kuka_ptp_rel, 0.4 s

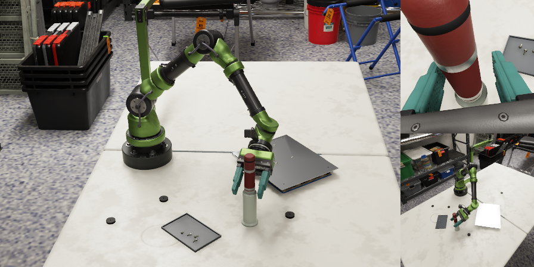R joints 4 43 -25 100 -83 61 -65, 358 -367 119, -21 -87 -44, -97 24 0, 60. Camera 422 -1718 1019, -12 87 -47, 99 11 -4

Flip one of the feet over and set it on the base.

PTP_REL {A1 -5.46, A2 -4.80, A3 1.96, A4 0.93, A5 0.78, A6 8.69, A7 -4.18}
